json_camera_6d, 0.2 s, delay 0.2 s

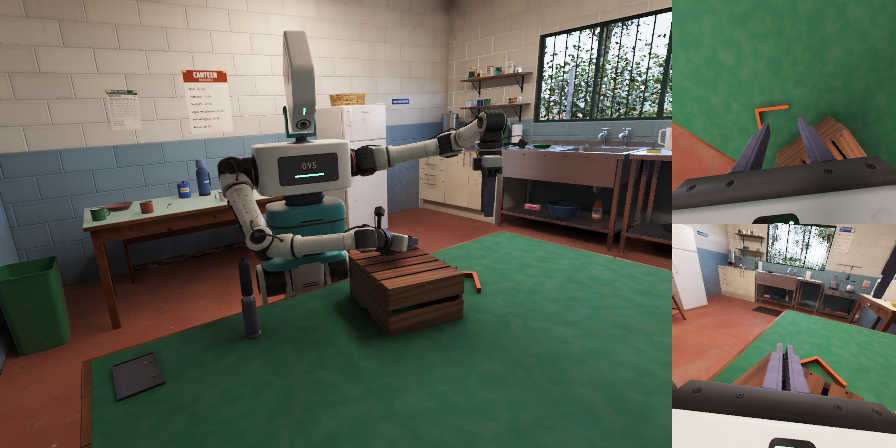R 253 55 1247, 66 5 75, 74 14 -66, 6. L 454 -41 1142, 5 96 26, -20 27 -94, 53. Base. Camera 555, -5 -96 -26
{"right": {"position": [0.253, 0.055, 1.247], "rotation": [0.133, -0.989, -0.057, 0.740, 0.138, -0.658], "gripper": 0.006}, "left": {"position": [0.454, -0.041, 1.142], "rotation": [0.979, 0.000, -0.203, -0.195, 0.270, -0.943], "gripper": 0.053}, "base": [0.000, 0.000, 0.000]}

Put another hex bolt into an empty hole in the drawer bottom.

{"right": {"position": [0.251, 0.056, 1.246], "rotation": [0.133, -0.989, -0.058, 0.743, 0.138, -0.655], "gripper": 0.000}, "left": {"position": [0.454, -0.042, 1.142], "rotation": [0.979, 0.000, -0.203, -0.196, 0.270, -0.943], "gripper": 0.053}, "base": [0.000, 0.000, 0.000]}
